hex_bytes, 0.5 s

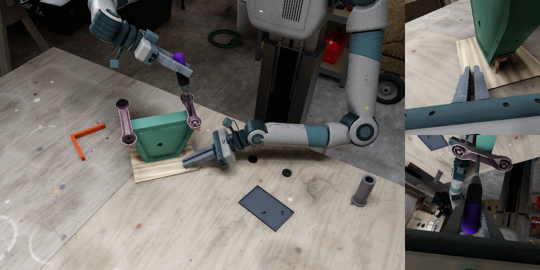R -47 633 928, 80 59 8, -22 17 96, 33. L -51 954 840, -88 46 -10, -11 1 99, 8. Base. Camera 976, 0 70 72, 100 0 0

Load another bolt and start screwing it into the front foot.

8128397F383F7EA7D6D147FE7FC7FD800800800EDF800800800
